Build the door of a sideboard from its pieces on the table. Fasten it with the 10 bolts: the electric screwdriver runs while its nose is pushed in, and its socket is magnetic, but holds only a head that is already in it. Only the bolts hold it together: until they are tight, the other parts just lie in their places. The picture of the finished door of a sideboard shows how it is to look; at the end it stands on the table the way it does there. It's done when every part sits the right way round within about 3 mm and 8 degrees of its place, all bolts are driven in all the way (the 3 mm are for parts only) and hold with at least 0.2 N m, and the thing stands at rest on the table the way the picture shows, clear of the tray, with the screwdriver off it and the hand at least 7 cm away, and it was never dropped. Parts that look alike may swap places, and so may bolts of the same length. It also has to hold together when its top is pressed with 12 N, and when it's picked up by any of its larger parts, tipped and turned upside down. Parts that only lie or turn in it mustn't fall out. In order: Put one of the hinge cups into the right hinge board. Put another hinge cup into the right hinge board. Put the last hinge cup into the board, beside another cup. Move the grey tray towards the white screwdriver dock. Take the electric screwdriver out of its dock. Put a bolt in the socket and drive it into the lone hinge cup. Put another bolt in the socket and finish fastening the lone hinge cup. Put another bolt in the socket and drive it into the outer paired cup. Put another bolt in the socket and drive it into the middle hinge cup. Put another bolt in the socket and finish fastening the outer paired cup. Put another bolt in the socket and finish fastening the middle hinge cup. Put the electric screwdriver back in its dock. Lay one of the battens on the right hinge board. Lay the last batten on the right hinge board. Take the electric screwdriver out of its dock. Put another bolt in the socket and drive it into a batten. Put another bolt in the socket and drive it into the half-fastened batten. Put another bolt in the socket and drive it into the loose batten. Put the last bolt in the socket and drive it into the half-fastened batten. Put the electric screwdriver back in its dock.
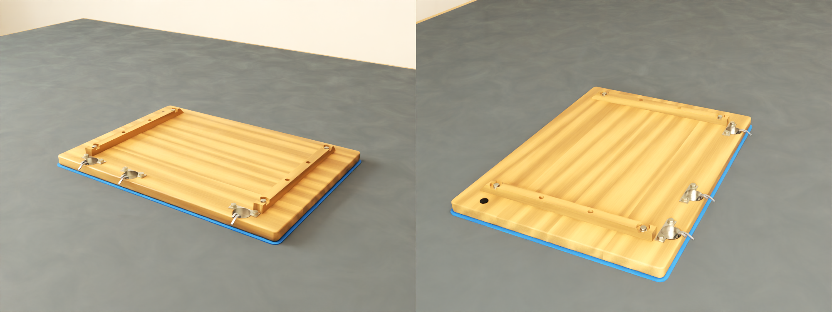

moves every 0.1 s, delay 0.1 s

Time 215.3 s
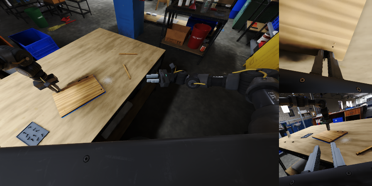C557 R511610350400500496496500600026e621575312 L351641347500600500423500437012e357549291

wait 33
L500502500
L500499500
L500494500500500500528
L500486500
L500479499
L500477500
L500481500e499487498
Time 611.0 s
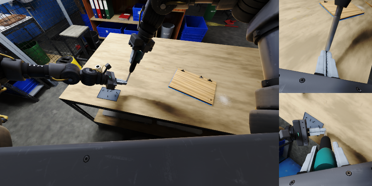C557 R492582354463592488575537554035e572509327 L477620349580554525530500405002e373550307

R500500500510475504500
R500500499511475504500
R500500499511475503500
R499499499510475503500
R499499500510475503500
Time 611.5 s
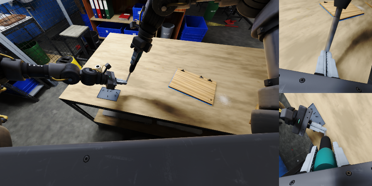C557 R492583354462592488546529584035e572507326 L477620349580554526530500405002e373550307

R500499500510475503500
R500499499509478503500
hold
R500499499502495501500
R500499500
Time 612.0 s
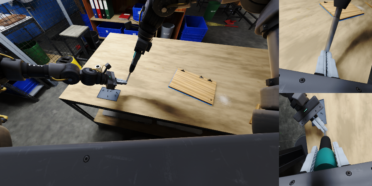C557 R492583354462592488510517598035e571504325 L478620349580554525530500405002e373550307

R500499500500500500500
hold
hold
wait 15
L500500500500500500514
L500500500500500500508
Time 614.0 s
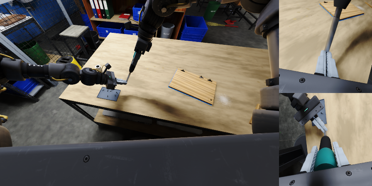C557 R492583354462592488510517598035e570504325 L477620349580554525530500405002e373550307

hold
L500500499
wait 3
R501497500 L499499499
R502495500 L497497499
R503492501 L494495498
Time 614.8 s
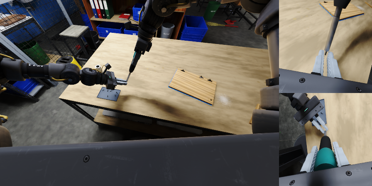C557 R492583354463592488510517598035e570504324 L477620349580554525530500405009e373550307

R505491501500501500500 L492495497499499500503
R510491502499503499500 L491496497495497499503
R518492502498506498500e511492495 L491498498488492499497
R529494505497511497500 L490500500479486499500
R539497507495515496500 L489502501471479500500
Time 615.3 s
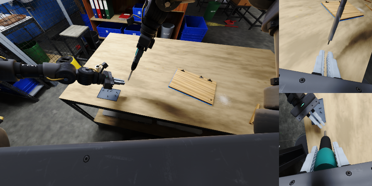C557 R496579355463592488514518597035e573502323 L474618348580555525535492407007e370548305

R548501508494519494500 L487504501463472500500
R553504508493522493500 L487505502459468499500e505486504
R555504509494523493500 L486505502459464499500
R556503509494523493500 L486505502459462500500
R557504509494524493500 L486506501460460501500
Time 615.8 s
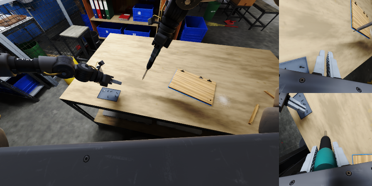C557 R519581359469595491547524585035e587502320 L467621349569569523570446453007e371544305

R555503509495524493500e523501489 L486505501463459501500e509488506
R555503509495524493500 L485505501465457502500
R555503509496524494500 L485505501467456502500
R555503509496524494500 L485505501469455503500
R556504509496524493500e521509494 L485507501470453503500e513493509
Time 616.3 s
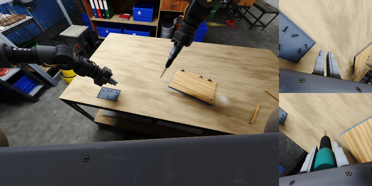C557 R547582363477597493579523556035e599502315 L460623349552583518571446546007e374538308

R555504509496524493500 L486508501472451504500
R554504509497524494500 L486508501474451505500
R554504509498525494500 L486508500476450505500
R554504508498525494500 L486507501479449506500e516497510
R555504509498524494500 L486507500481448507500
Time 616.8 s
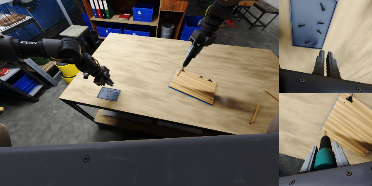C557 R575585368485599496597516516035e609506313 L452627350533594511506486599007e380537312

R552503509499522495500 L487506501484451507500
R542503508500519495500 L489505500488460506500
R533502505500515496500 L491504500491468505500
R527501504500512497500 L492503500493473505500e511498506
R527501504500512497500 L493504500495474505500
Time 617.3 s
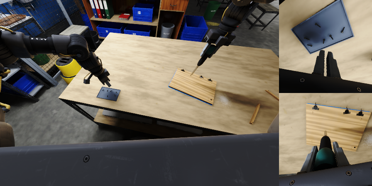C557 R598586372492600498598508480035e613509311 L446629350516599506436506577007e387537316

R528501504500512497500 L494504501496475505500
R528501504500512497500 L495504500496476505500
R527501505500512498500e501502502 L494504500496477504500
R528502505501513497500 L494506499497477504500
R532505505501515497500 L493508500497477505500
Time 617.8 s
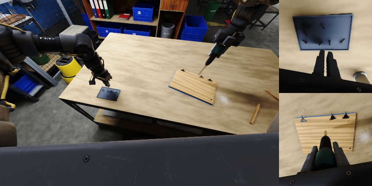C557 R612588374496600499592504460035e613511312 L443631350506600502409504542007e392538319

R532508504501515497500 L495509500498481505500
R525510504500511498500 L497507500499488503500
R515511503500507498500 L498506500499495501500
R506509501
R501506500 L499501500500500500500
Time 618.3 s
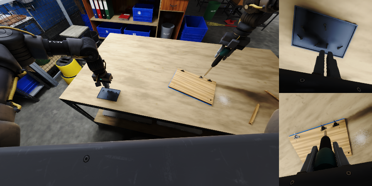C557 R626593376500600500582500442035e613517315 L441636351500600500401500516007e394541321

R500504499
hold
hold
R499499500
hold
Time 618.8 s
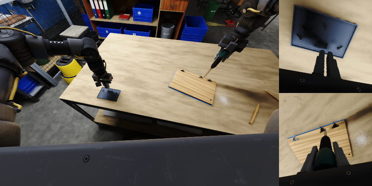C557 R626596376500600500581500441035e614518315 L441636351499600500401499516007e395541321

hold
hold
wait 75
R500500500 L500502499500499500500
R501503501 L500505498500498500500
R501506501 L499508497500498500500
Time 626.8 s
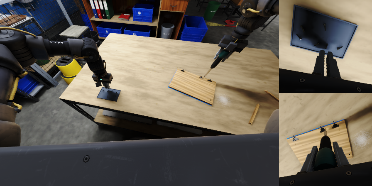C557 R627596376500600500581500441035e614518315 L441637351499600500401500515007e395542321

R500507501 L499510497500497500500
R500506500 L499510498
R500504500 L499508499
R500503499 L500507499
R500502500 L500506499
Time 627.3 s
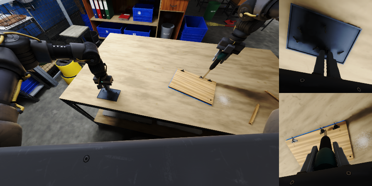C557 R627600377500600500581500442035e615521316 L441641350499600500401499512007e395545321

R500501499 L500505499
L499503500
L499502500
hold
hold
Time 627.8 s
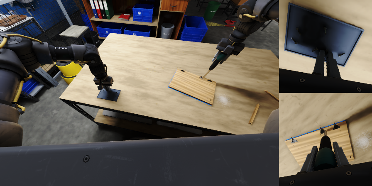C557 R627601377500600500581500441035e615521316 L441643350500600500401500512007e395547321

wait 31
L499501500500500500493
R498499499
R497499498
hold
hold
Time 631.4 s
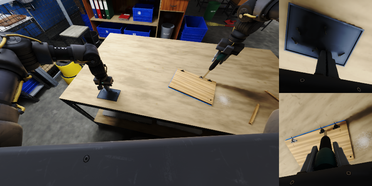C557 R626601376500600500581500442035e616521315 L441643350500600500401500512002e395546321

hold
hold
hold
hold
hold
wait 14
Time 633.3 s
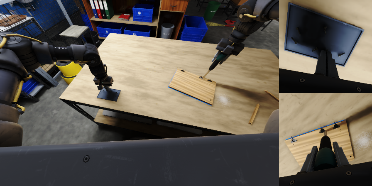C557 R626601376500600500581500441035e616521315 L441643350500600500401500512002e395546321

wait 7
L500500500
R499500500 L500498500
R499502500 L500494500
R499503499 L500491500
R500503499 L501489500501505499500e498490499
R500504499 L503489499501511498500
R500506500 L507490500503522495500
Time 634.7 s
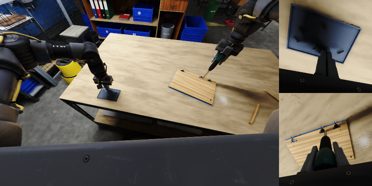C557 R626602376500600500581500441035e617522315 L441641350500600500401500514002e395545321

R500507500 L510492500504532493500
L513491501507543492500e486492492
R500504500 L515491500509551491500
L516492499512554491500
L517490501515555491500e484494490
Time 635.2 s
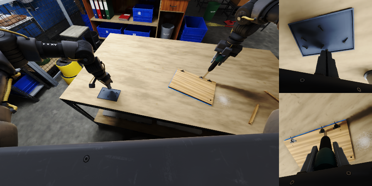C557 R626602376500600500581500441035e616522316 L447634350515599506434506575002e388540317

L517491500517555492500
L516491500519554493500
L516491500522553494500
L516491500524552494500e487500491
L517491500526550495500
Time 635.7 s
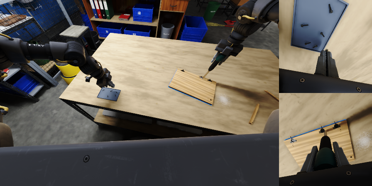C557 R626602376500600500581500441035e616522316 L455630350537592513521479596002e381539313

L517491500529549496500
L517492501531548497500
L517493501533548497500e491505494
L518494500535546498500
L517494500536544498500
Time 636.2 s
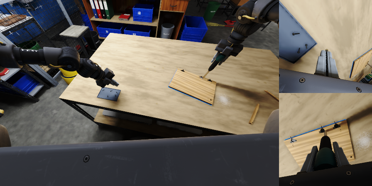C557 R626602376500600500581500441035e616522316 L463626350554582518573444538002e377541310

L515495500532536499500
L511495500526528499500
L509496500522522500500
L508497500521520500500e498503499
Re501501499 L509497500522519500500
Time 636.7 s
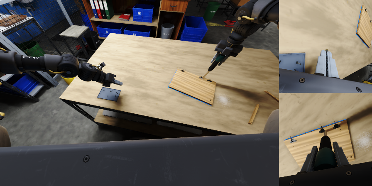C557 R626603376500600500581500441035e616522316 L469624350567571521572443462002e374545308

L509497501522518500500e499504499
L508499499522518501500
L508495501523518500500
L510496500526519500500
L511496500529521501500
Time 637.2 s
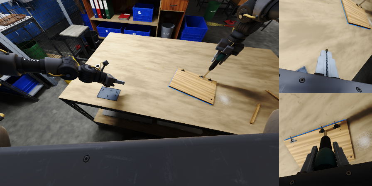C557 R626601376500600500581500441035e616521316 L474620349575562524554466423002e373545308

L510496500526518501500
L508498500519513501500e502503501
Re504499498 L504499500510507500500
Re504497499 L502499500504503500500
hold
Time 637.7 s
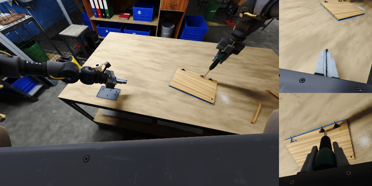C557 R626599376500600500581500441035e615519316 L478616349581553525530499405002e374545308

hold
hold
hold
hold
hold
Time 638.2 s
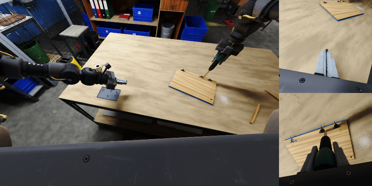C557 R626601376500600500581500441035e616521316 L478619349581553525530500405002e374548308

hold
hold
hold
R501505500
hold
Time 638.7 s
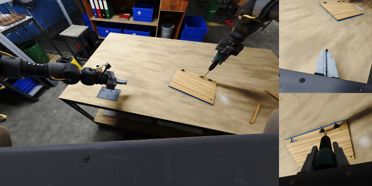C557 R626601376500600500581500441035e616521316 L478619349581553525530500405002e374548308

hold
R501505501
hold
hold
R501505500
